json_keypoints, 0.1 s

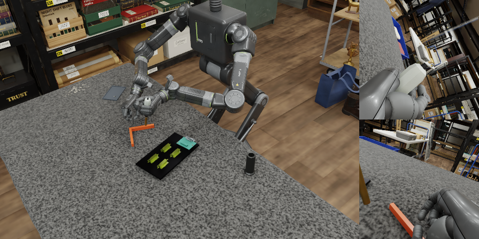R 593 15 73, 19 42 -89, 97 5 23, 2, tips 18 35 107, 18 59 108, 7 43 74, -10 40 66, -22 39 59. L 638 138 264, 87 -46 17, -49 -84 22, 0, tips 34 -65 102, 20 -41 64, 5 -39 65, -10 -35 61, -22 -33 58. Base. Camera 1223 1295 1155, -46 -64 -61, -78 62 -5
{"right": {"points": [570.4, -34.6, 179.8, 582.6, 14.7, 70.6, 603.6, 15.8, 75.6], "thumb": [17.8, 34.6, 106.6], "index": [18.4, 58.9, 107.9], "middle": [6.6, 43.5, 74.0], "ring": [-10.1, 40.1, 66.0], "little": [-21.6, 39.1, 59.3]}, "left": {"points": [534.1, 193.3, 243.6, 633.5, 129.2, 266.2, 643.4, 146.1, 261.7], "thumb": [34.5, -64.6, 101.9], "index": [20.2, -40.9, 64.3], "middle": [5.2, -39.3, 65.1], "ring": [-9.6, -35.2, 60.5], "little": [-22.0, -33.2, 58.0]}, "base": [0.0, 0.0, 0.000]}

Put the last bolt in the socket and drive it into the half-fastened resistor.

{"right": {"points": [562.6, -89.3, 178.0, 571.2, -44.7, 66.4, 592.8, -43.5, 70.7], "thumb": [17.8, 34.7, 106.6], "middle": [6.5, 43.6, 73.5], "ring": [-10.2, 40.7, 65.5], "little": [-21.3, 39.2, 58.7]}, "left": {"points": [528.9, 143.4, 233.8, 623.4, 74.7, 262.9, 634.4, 90.1, 256.4], "thumb": [34.3, -64.9, 102.0], "index": [20.8, -47.8, 58.1], "middle": [4.5, -48.1, 60.8], "ring": [-11.4, -42.6, 54.3], "little": [-22.0, -40.1, 49.9]}}
